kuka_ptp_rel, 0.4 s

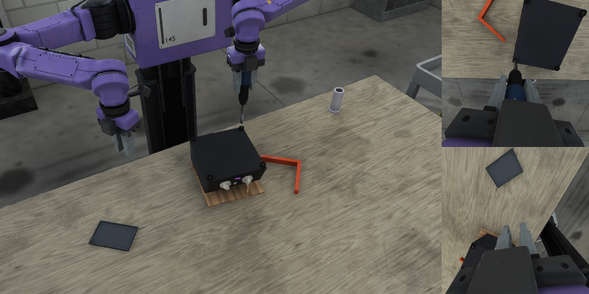R joints 102 77 82 119 -50 -111 136, 432 -322 232, 0 1 -100, -86 -52 0, 20. L joints 116 32 77 116 -39 -98 101, 393 55 279, 0 0 -100, -16 -99 0, 34. Torso joints 760. Base. Camera 1193 -460 919, -64 35 -68, 48 88 1

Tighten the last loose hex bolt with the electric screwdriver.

L: PTP_REL {A1 -0.84, A2 0.10, A3 -0.99, A4 0.74, A5 -2.04, A6 1.56, A7 -0.22}
L: GRIP(0.0)
